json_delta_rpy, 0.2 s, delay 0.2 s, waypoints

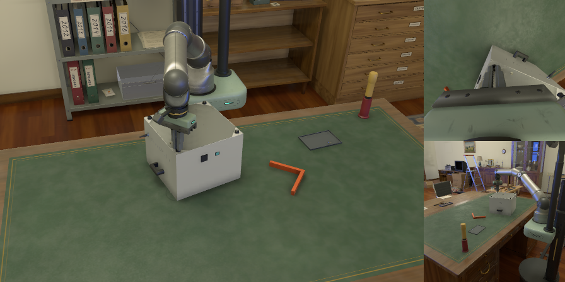R 674 -239 213, 0 0 -100, -73 -69 0, 5. Base. Camera 1849 -495 1065, -78 25 -57, 29 96 2

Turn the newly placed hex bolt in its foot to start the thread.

{"arm": {"position": {"x": 0.4, "y": -0.5, "z": -1.9}, "rotation": {"roll": 0.1, "pitch": -0.2, "yaw": -7.9}, "grip": 0.06}, "base": {"forward": 0.0, "left": -0.1, "turn_left": 0.0}}
